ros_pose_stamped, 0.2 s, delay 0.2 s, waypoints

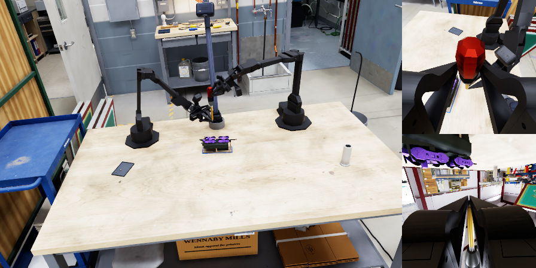R 173 -43 144, 76 63 -16, -64 77 -1, 2. L 178 -31 304, 8 -82 -57, -100 -8 -2, 30. Camera 1719 -132 1003, -85 1 -52, 7 99 -9
right_pose: {position: {x: 0.1734, y: -0.0429, z: 0.1444}, orientation: {x: -0.260, y: 0.714, z: 0.217, w: 0.613}}
right_gripper: {position: 0.0019}
left_pose: {position: {x: 0.1779, y: -0.0308, z: 0.3036}, orientation: {x: 0.649, y: -0.602, z: 0.348, w: 0.309}}
left_gripper: {position: 0.0303}

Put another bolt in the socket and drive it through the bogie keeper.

right_pose: {position: {x: 0.1730, y: -0.0421, z: 0.1454}, orientation: {x: -0.262, y: 0.711, z: 0.218, w: 0.615}}
right_gripper: {position: 0.0001}
left_pose: {position: {x: 0.1779, y: -0.0308, z: 0.3036}, orientation: {x: 0.649, y: -0.600, z: 0.346, w: 0.316}}
left_gripper: {position: 0.0206}
